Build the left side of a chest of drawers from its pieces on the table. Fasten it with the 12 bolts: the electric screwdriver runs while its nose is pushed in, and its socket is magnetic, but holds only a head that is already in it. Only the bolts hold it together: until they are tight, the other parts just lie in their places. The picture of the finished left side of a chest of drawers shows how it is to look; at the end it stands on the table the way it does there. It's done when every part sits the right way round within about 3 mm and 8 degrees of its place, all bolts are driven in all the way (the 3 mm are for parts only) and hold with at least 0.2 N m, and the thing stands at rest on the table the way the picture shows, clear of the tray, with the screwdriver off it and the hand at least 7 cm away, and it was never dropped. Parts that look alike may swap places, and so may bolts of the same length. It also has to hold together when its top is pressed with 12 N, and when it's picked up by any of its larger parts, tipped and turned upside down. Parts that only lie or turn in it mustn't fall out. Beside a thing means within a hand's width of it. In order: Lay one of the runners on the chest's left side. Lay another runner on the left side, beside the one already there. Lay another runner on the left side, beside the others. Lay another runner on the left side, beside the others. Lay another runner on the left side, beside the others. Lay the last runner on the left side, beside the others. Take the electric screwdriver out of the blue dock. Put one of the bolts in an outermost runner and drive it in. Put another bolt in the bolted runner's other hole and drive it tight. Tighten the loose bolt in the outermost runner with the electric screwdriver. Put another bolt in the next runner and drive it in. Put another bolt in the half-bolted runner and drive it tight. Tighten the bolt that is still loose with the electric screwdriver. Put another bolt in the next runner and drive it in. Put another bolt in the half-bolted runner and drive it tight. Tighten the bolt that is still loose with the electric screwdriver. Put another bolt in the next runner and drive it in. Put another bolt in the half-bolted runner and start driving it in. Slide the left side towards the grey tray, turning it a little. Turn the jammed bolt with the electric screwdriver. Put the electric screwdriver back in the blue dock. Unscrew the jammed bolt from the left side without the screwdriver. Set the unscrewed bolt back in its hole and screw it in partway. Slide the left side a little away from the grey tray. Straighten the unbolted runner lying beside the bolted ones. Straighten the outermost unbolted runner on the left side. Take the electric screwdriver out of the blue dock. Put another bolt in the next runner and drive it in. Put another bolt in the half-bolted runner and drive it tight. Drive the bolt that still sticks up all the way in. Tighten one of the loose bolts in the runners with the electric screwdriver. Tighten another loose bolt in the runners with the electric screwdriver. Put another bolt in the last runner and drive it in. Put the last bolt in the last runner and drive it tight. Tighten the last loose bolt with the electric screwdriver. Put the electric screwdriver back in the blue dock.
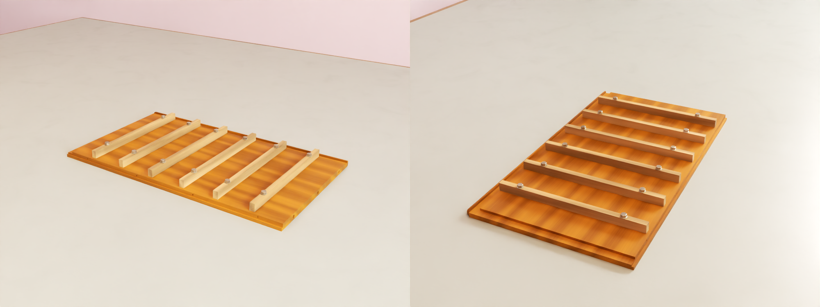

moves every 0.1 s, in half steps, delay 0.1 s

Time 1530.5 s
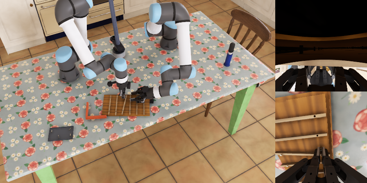C547 R470839555501600500514500599005 L485837553408537513486499401051

hold
hold
hold
hold
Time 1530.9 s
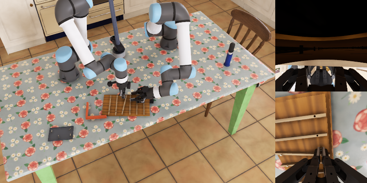C547 R470839555501600499514500599005 L485837553408537513486499401051

hold
hold
hold
hold
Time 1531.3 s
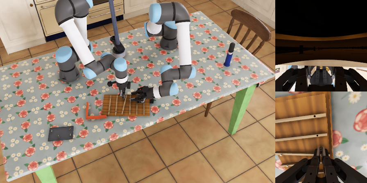C547 R470839555501600499514500599005 L485837553408537513486499401051

hold
hold
hold
hold
